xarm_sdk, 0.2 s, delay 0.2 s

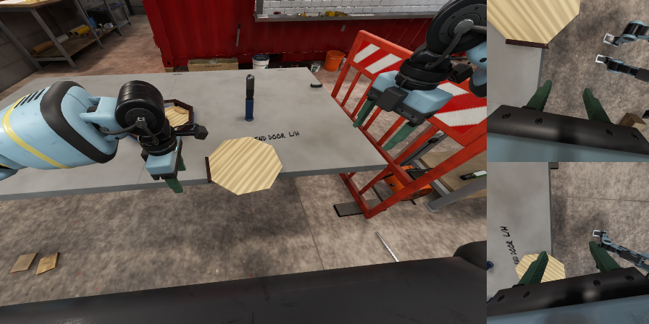R 473 -349 256, 0 0 -100, -96 -28 0, 79. L 456 142 153, -1 0 -100, -100 -3 1, 60. Base. Head -5 51. Camera 199 -7 517, 63 -6 -78, -9 -100 0
right.set_servo_cartesian([473.0, -349.0, 256.1, 179.9, 0.0, -73.7])
right.set_gripper_position(611)
left.set_servo_cartesian([456.4, 142.0, 152.6, 179.5, 0.0, -88.3])
left.set_gripper_position(467)
base.move(0.0, 0.0, 0.0)
head.move(-5.2, 50.9)

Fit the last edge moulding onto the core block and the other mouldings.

right.set_servo_cartesian([531.5, -296.2, 236.3, 179.7, 0.0, -75.7])
left.set_servo_cartesian([536.4, 129.7, 127.6, 179.5, -0.1, -84.9])
left.set_gripper_position(585)
